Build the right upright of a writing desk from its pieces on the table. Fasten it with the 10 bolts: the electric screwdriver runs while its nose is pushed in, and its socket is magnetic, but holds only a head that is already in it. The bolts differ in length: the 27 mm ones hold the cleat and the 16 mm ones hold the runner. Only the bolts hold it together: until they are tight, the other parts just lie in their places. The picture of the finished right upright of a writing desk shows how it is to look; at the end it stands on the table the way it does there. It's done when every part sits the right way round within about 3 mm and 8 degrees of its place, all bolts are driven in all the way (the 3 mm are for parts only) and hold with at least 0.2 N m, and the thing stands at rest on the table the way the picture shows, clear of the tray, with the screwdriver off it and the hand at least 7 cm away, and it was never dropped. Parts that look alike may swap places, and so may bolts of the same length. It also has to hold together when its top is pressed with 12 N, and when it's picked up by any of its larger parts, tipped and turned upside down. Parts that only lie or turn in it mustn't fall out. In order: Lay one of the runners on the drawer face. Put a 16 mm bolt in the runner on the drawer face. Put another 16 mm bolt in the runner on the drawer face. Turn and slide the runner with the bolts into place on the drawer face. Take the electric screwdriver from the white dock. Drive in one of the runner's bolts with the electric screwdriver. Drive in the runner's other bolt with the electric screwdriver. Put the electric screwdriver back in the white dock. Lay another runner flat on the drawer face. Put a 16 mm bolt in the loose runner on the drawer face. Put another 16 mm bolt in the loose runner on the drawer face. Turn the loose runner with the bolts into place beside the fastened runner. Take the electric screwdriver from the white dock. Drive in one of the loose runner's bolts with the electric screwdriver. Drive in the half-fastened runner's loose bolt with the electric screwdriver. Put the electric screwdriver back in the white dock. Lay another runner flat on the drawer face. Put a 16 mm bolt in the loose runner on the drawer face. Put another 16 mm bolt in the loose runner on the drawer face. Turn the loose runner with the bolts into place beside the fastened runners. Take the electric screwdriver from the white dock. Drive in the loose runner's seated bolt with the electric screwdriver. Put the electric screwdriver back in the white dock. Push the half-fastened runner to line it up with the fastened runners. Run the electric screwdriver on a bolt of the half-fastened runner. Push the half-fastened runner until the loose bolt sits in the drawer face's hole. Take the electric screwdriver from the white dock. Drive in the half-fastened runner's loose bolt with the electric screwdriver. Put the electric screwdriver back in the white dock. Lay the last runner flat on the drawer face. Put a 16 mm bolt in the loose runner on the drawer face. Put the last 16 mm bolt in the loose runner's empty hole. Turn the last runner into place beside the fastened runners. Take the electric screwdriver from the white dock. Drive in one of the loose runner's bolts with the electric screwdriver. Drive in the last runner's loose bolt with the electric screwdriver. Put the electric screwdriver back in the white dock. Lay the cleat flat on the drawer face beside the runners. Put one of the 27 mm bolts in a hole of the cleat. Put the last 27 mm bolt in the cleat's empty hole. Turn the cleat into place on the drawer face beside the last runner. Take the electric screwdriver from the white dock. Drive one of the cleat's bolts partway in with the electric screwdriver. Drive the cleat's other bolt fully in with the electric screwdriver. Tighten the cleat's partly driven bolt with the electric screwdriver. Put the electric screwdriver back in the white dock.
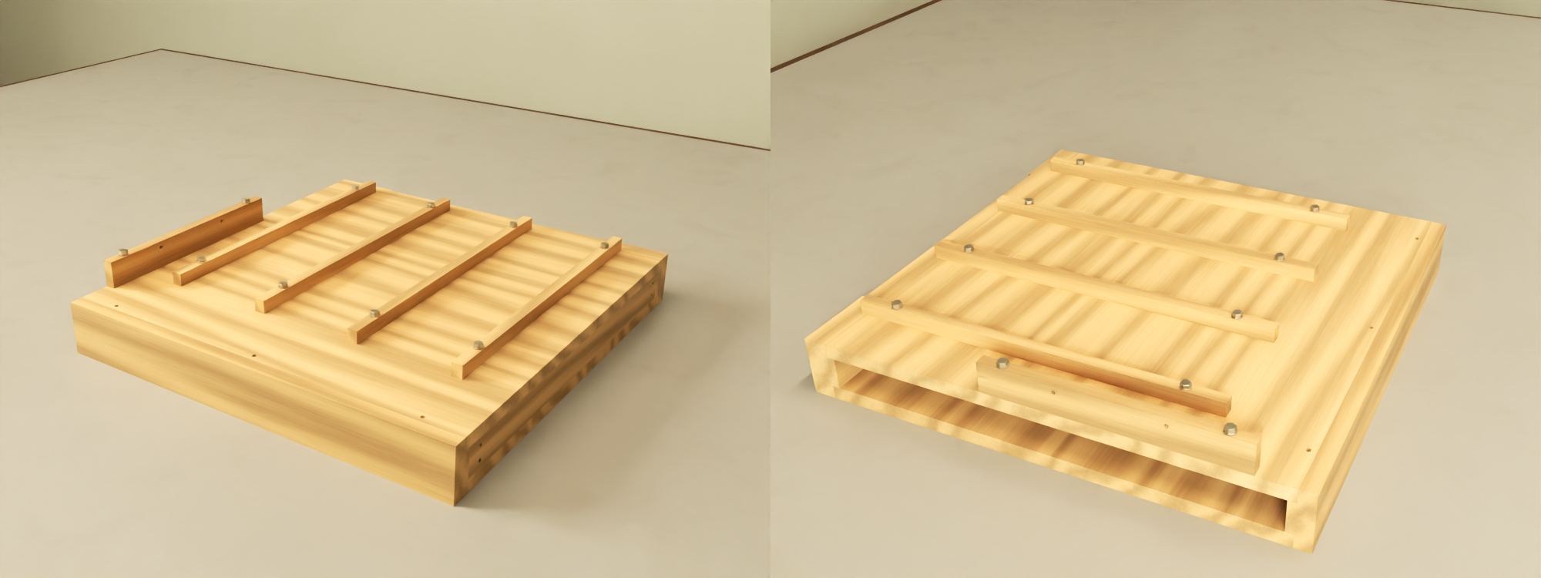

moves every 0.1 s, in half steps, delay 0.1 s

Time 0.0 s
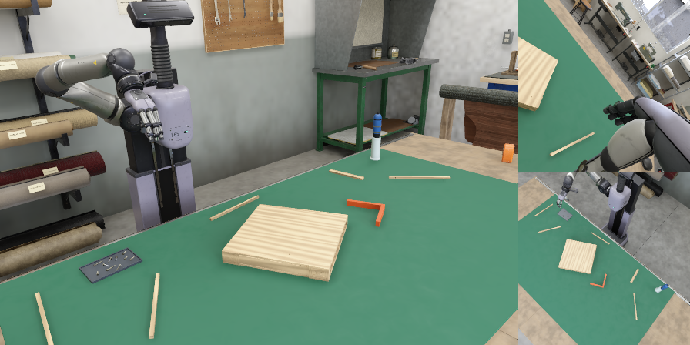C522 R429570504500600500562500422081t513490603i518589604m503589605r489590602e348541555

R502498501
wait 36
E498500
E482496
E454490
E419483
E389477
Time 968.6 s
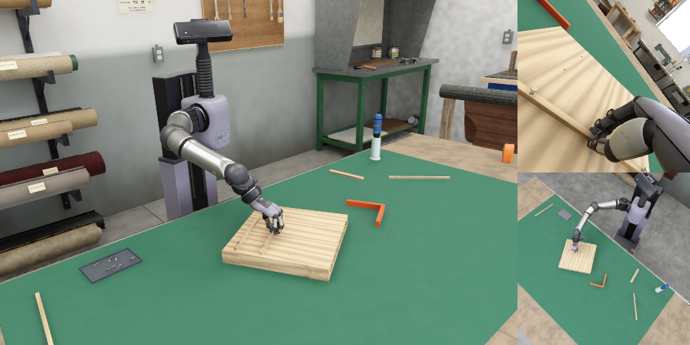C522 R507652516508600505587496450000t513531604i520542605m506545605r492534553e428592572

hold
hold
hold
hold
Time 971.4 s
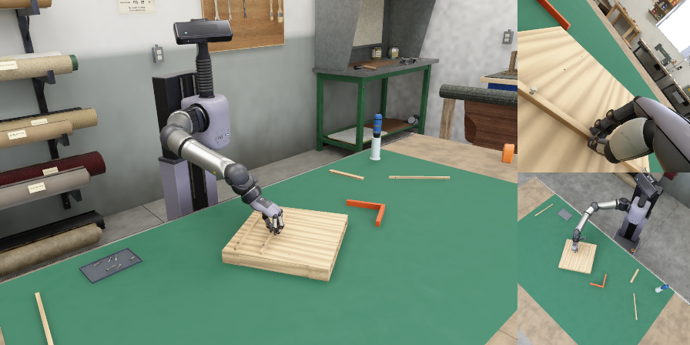C522 R507652516508600505587496450000t513531604i520542605m506545605r492534553e428592572

hold
hold
hold
hold
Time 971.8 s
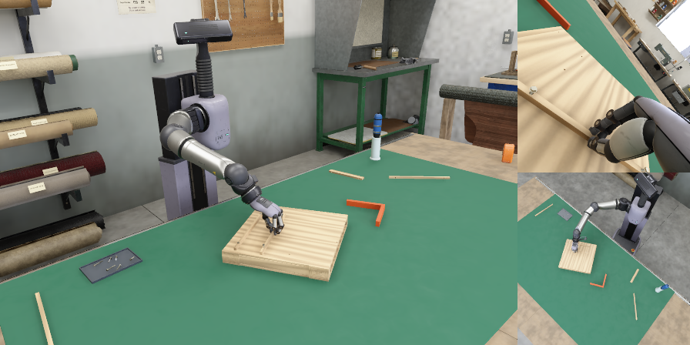C522 R507652516508600505587496450000t513531604i520542605m506545605r492534553e428592572

hold
hold
R501496503500502500500
R501496504500504500500
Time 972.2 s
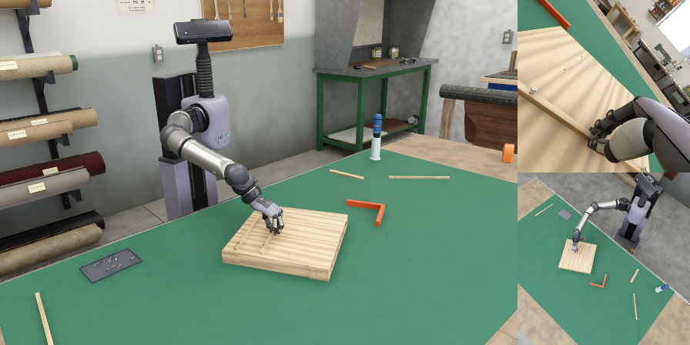C522 R507652516508600505586496450000t513531604i520542605m506545605r492534553e428592572

hold
hold
hold
hold
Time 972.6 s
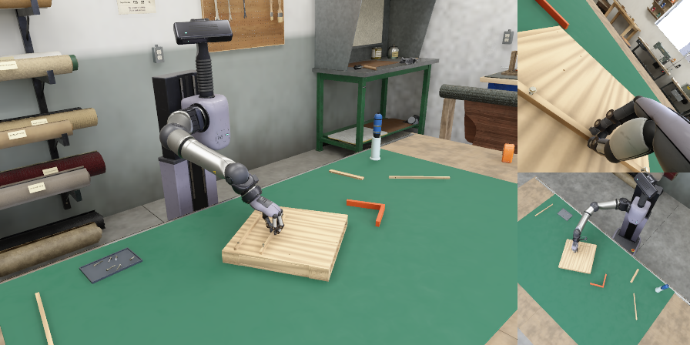C522 R507652516508600505586496449000t513531604i520542605m506545605r492534553e428592572

hold
hold
hold
R499498502
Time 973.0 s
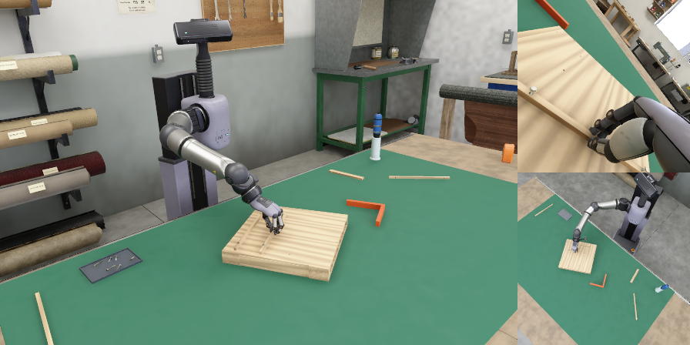C522 R507652516508600505586496449000t513531604i520542605m506545605r492534553e428592572

hold
hold
hold
hold
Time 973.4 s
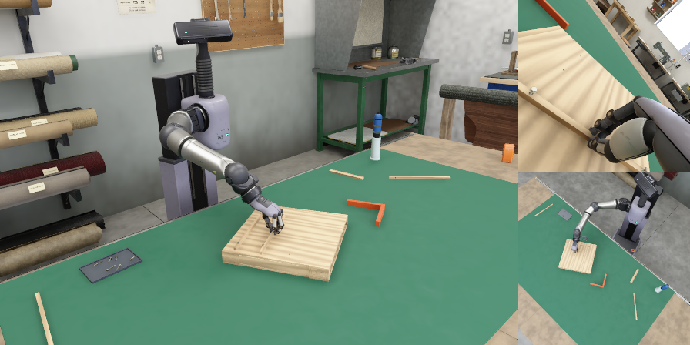C522 R507652516508600505586496449000t513531604i520542605m506545605r492534553e428592572

hold
hold
hold
hold
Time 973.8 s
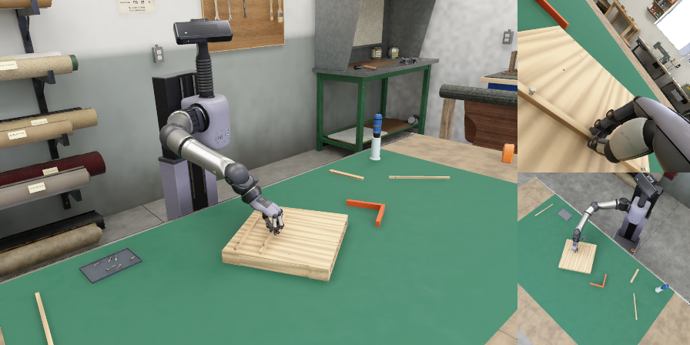C522 R507652516508600505586496449000t513531604i520542605m506545605r492534553e428592572

hold
hold
hold
hold
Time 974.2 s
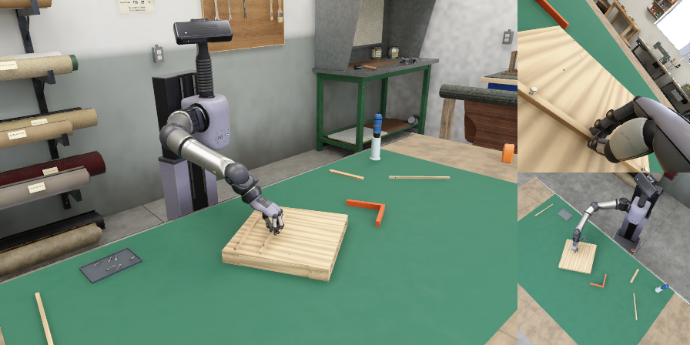C522 R507652516508600505586496449000t513531604i520542605m506545605r492534553e428592572

hold
hold
hold
hold
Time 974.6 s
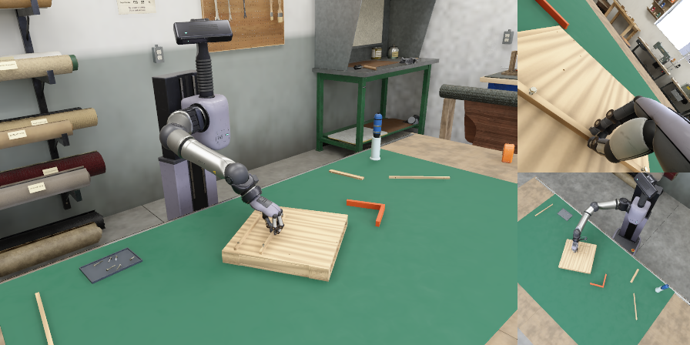C522 R507652516508600505586496449000t513531604i520542605m506545605r492534553e428592572

hold
hold
hold
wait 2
Ri499499500
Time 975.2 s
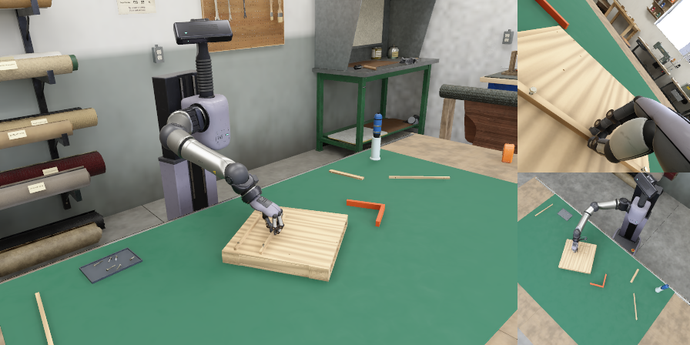C522 R507652516508600505586496449000t513531604i520542605m506545605r492534553e428592572

hold
hold
hold
hold
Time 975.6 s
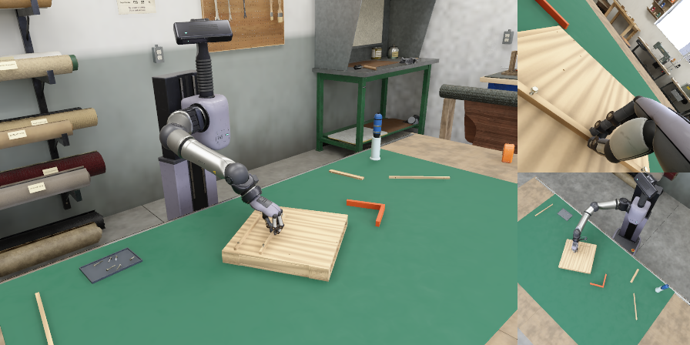C522 R507652516508600505586496449000t513531604i519542605m506545605r492534553e428592572

hold
hold
hold
hold
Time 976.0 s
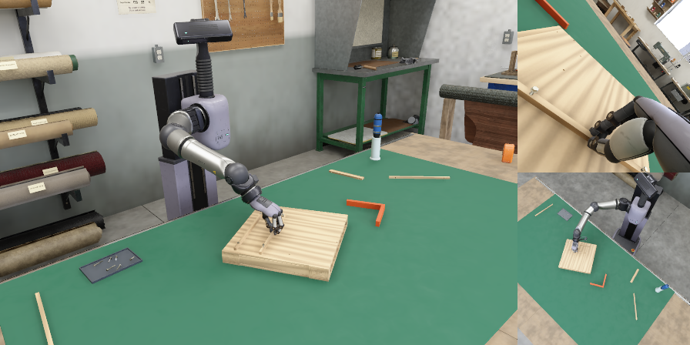C522 R507652516508600505586496449000t513531604i519542605m506545605r492534553e428592572

hold
hold
hold
hold
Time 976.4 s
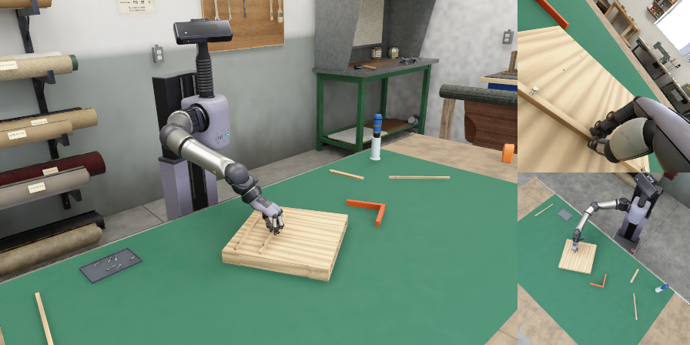C522 R507652516508600505586496449000t513531604i519542605m506545605r492534553e428592572

hold
hold
hold
hold
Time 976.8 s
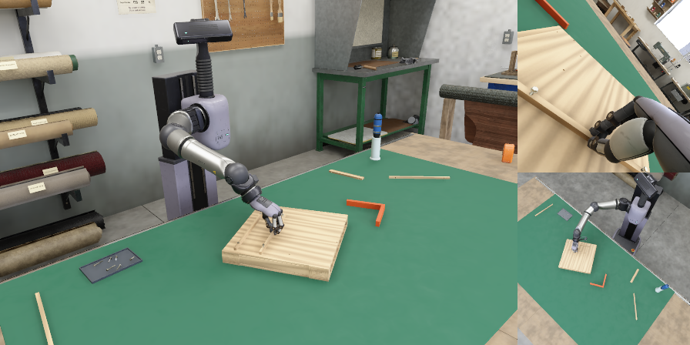C522 R507652516508600505586496449000t513531604i519542605m506545605r492534553e428592572

hold
hold
hold
hold
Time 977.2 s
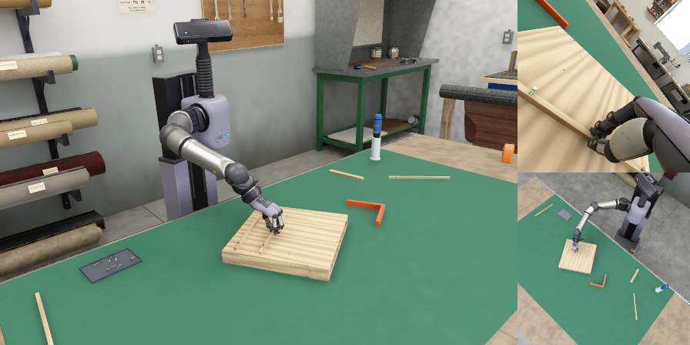C522 R507652516508600505586496449000t513531604i519542605m506545605r492534553e428592572

hold
hold
hold
hold
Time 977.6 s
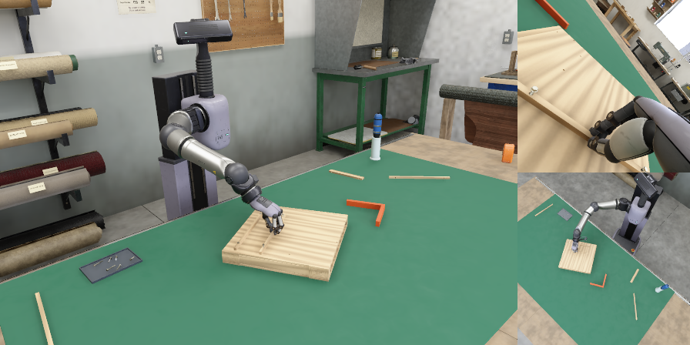C522 R507652516508600505586496449000t513531604i519542605m506545605r492534553e428592572

hold
hold
hold
hold
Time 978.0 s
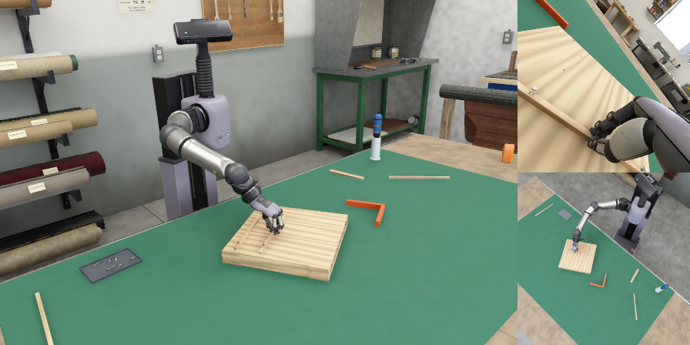C522 R507652516508600505586496449000t513531604i519542605m506545605r492534553e428592572

hold
hold
hold
hold
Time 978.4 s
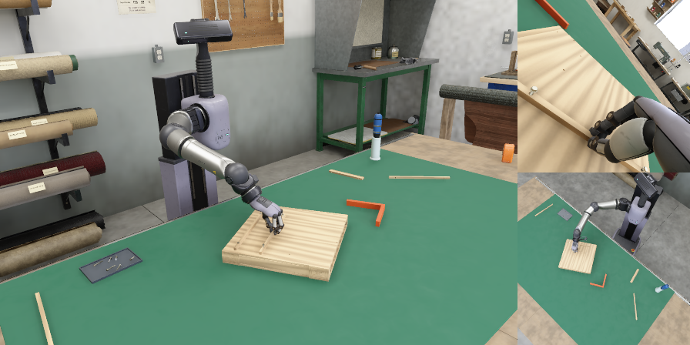C522 R507652516508600505586496449000t513531604i519542605m506545605r492534553e428592572

hold
hold
hold
hold
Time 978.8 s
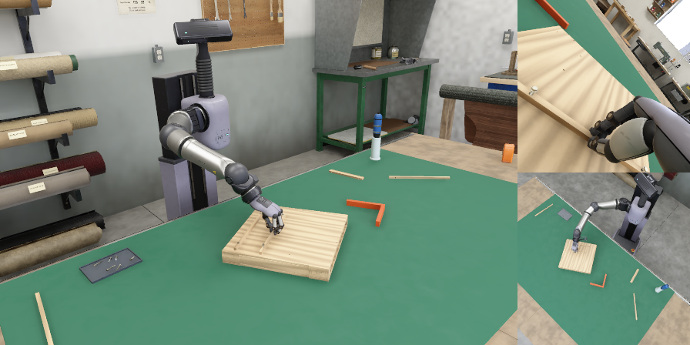C522 R507652516508600505586496449000t513531604i519542605m506545605r492534553e428592572

hold
hold
hold
hold
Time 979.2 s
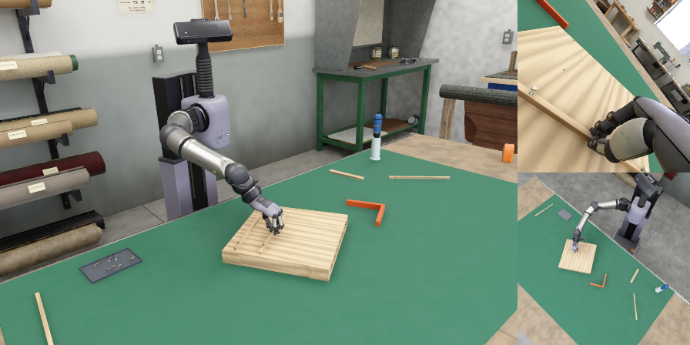C522 R507652516508600505586496449000t513531604i519542605m506545605r492534553e428592572

hold
hold
hold
hold
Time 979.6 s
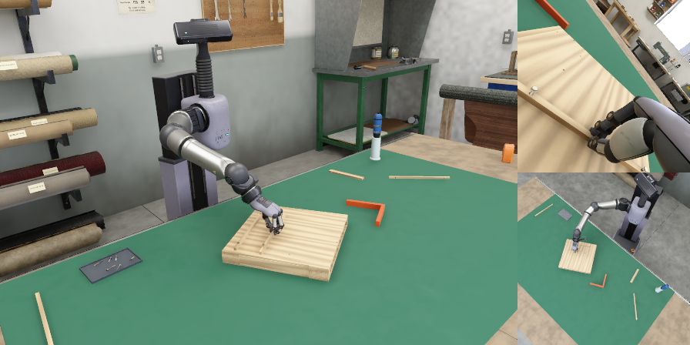C522 R507652516508600505586496449000t513531604i519542605m506545605r492534553e428592572

hold
hold
Rt499501500
hold
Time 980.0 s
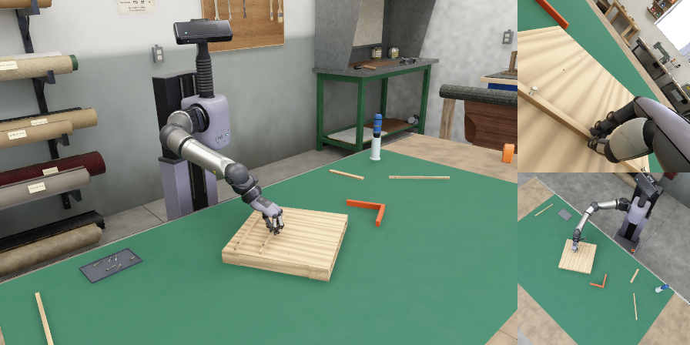C522 R507652516508600505586496449000t513531604i519542605m506545605r492534553e428592572

hold
Rt500502500m500499500
hold
hold
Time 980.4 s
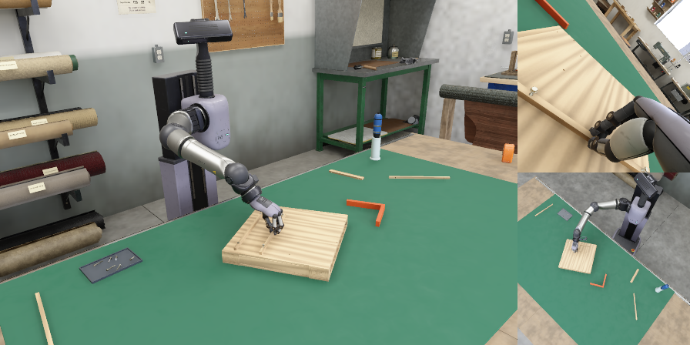C522 R507652516508600505586496449000t512531604i519542605m506545605r492534553e428592572

Ri500498500m500498500
Rt501502499
hold
Rt501503499
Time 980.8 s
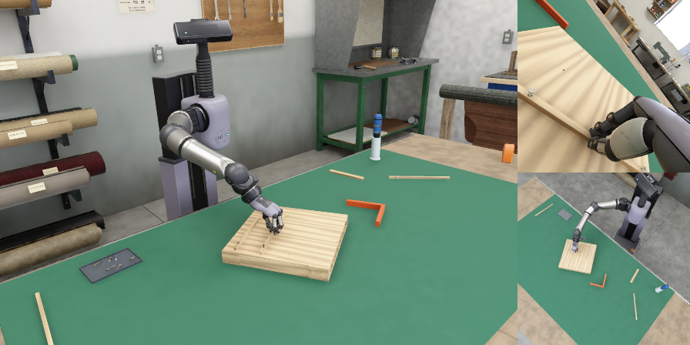C522 R507652516508600505586496449000t512531604i519540605m506544605r492534553e428592572

hold
hold
hold
Rm499499499
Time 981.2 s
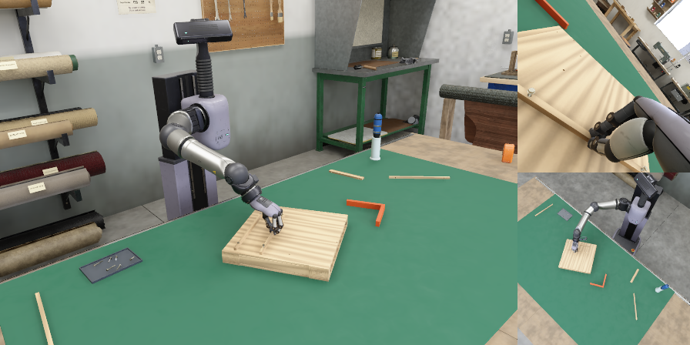C522 R507652516508600505586496449000t512531604i519540605m506544605r492534553e428592572

hold
hold
hold
hold
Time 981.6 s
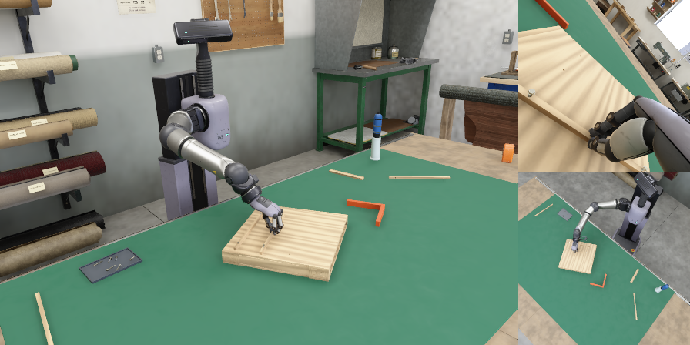C522 R507652516508600505586496449000t512531604i519540605m505544605r492534553e428592572

hold
hold
hold
hold
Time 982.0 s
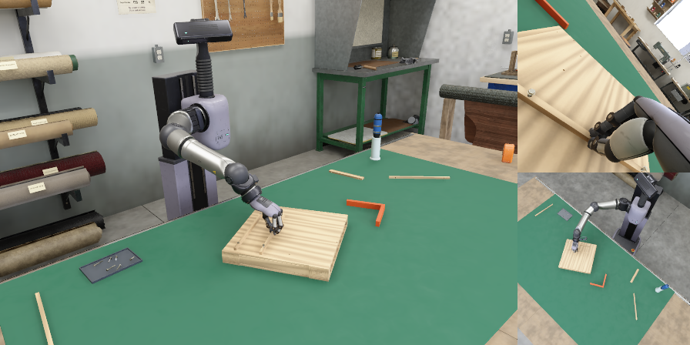C522 R507652516508600505586496449000t512531604i519540605m505544605r492534553e428592572

hold
hold
hold
hold
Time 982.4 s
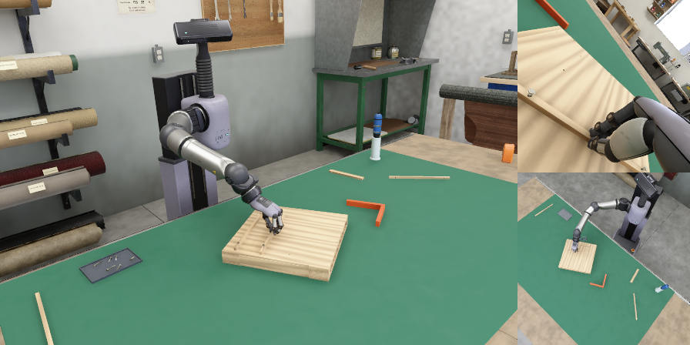C522 R507652516508600505586496449000t512531604i519540605m505544605r492534553e428592572

hold
hold
hold
hold
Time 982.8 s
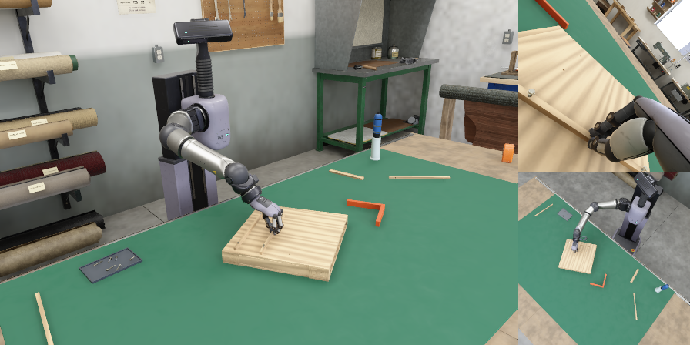C522 R507652516508600505586496449000t512531604i519540605m505544605r492534553e428592572

hold
hold
hold
hold
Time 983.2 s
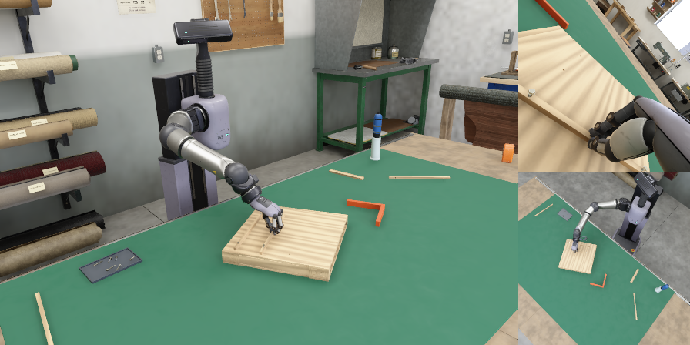C522 R507652516508600505586496449000t512531604i519540605m505544605r492534553e428592572

hold
hold
hold
hold
